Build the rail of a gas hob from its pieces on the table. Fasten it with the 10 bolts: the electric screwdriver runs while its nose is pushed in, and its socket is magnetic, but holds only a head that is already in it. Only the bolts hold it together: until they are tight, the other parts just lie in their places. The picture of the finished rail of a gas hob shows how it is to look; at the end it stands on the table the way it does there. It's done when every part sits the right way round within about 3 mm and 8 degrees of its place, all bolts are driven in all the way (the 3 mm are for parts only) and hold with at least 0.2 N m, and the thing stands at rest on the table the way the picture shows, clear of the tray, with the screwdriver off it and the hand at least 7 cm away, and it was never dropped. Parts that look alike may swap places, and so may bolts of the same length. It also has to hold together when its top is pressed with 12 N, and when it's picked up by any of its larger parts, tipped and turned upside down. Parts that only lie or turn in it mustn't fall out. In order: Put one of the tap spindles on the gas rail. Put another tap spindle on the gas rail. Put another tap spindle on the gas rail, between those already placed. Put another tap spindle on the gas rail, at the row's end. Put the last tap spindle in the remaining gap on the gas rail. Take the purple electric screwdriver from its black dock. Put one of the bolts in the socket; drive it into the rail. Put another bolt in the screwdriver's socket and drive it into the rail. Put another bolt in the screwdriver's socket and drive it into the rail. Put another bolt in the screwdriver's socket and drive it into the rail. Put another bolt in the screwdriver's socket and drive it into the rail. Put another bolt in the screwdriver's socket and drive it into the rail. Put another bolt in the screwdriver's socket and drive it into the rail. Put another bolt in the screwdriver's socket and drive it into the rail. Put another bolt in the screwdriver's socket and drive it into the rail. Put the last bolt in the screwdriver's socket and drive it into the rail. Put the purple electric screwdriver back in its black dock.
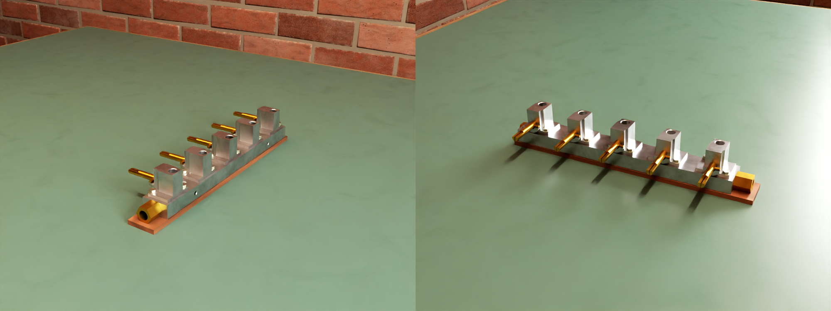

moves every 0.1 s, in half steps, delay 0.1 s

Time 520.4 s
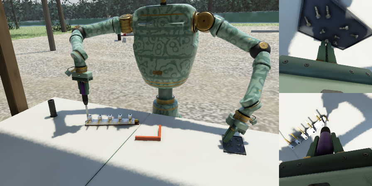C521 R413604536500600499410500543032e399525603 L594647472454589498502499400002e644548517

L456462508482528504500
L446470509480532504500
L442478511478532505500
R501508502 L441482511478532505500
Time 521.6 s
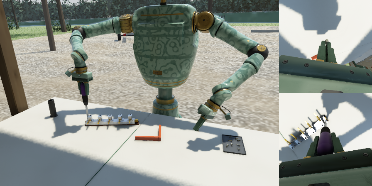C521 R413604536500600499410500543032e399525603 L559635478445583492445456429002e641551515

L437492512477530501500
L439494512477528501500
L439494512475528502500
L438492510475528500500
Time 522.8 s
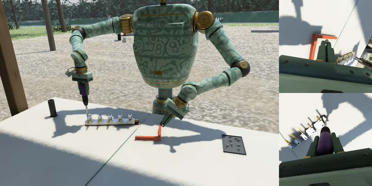C521 R413605536500600499410500543032e399525603 L517631486436576484423438512002e620568512

L439494514472526499500
L439496512472526499500
L439496512474526498500
L439496512472526497500
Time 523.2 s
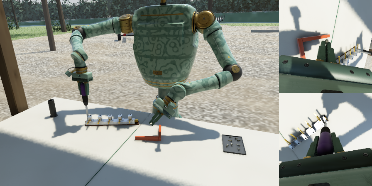C521 R413605536500600499410500543032e399525603 L503630489434573482428443539002e610573511

L439496512472524497500
L438496510472524497500
L438494510472524497500
L439496512472524497500
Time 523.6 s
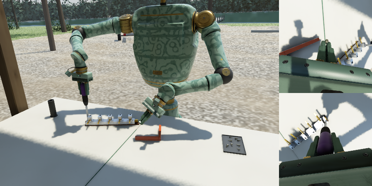C521 R413605536500600499410500543032e399525603 L490629491432570480436456563002e599576510

L437496512472524497500e444498491
L439496512472524497500
L438494510472524497500
L438494510472524497500
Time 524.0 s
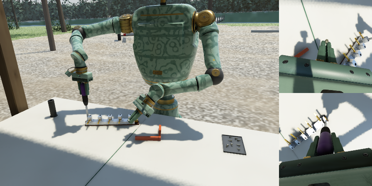C521 R413605536500600499410500543032e399525603 L476629494429567477449474582002e587576509

L444496510472522497500
L451498512475518496500
L463496508480514496500
L472496505487510498500
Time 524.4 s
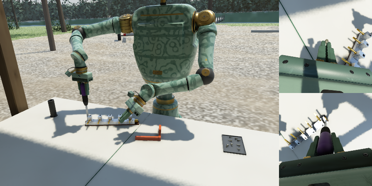C521 R413605536500600499410500543032e399525603 L464628496428564475462493592002e576575509

L480498502491508499500
L486500502494504500500
L492500503496502499500
hold
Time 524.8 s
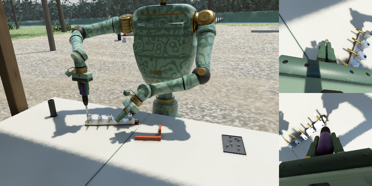C521 R413605536500600499410500543032e399525603 L460628497427563474466499594002e571575509

hold
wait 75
R501498502
R499472503
R500446500
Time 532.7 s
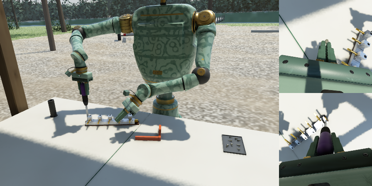C521 R413604536500600499410500543032e399525603 L460628497427563474466500594002e570575509

R510436492
R523440482
R542442463
R560440446
